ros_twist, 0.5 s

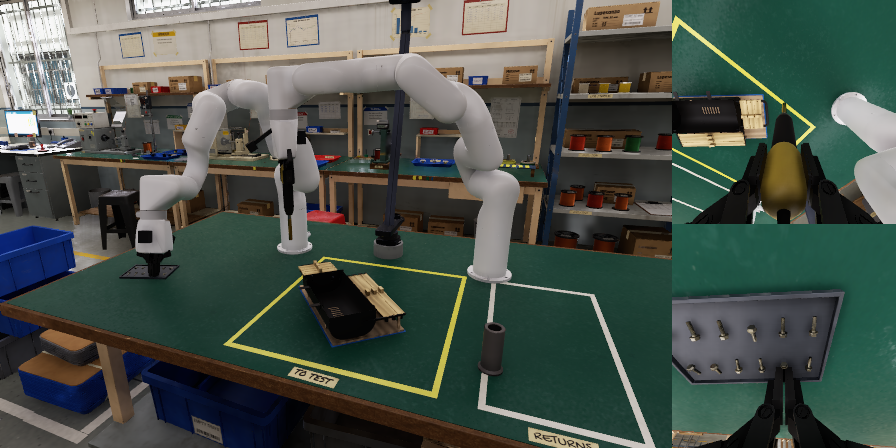R 425 -623 31, 25 6 -97, -26 97 0, 2. L 279 -222 318, -1 0 -100, -77 -64 0, 35. Camera 1280 342 530, -88 -37 -30, -38 92 -2

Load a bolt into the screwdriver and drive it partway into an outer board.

right_twist: {linear: {x: -0.014, y: 0.044, z: 0.046}, angular: {x: 0.00, y: 0.00, z: 0.27}}
right_gripper: {position: 0.000}
left_twist: {linear: {x: 0.000, y: 0.000, z: 0.000}, angular: {x: 0.00, y: 0.00, z: 0.00}}
left_gripper: {position: 0.000}
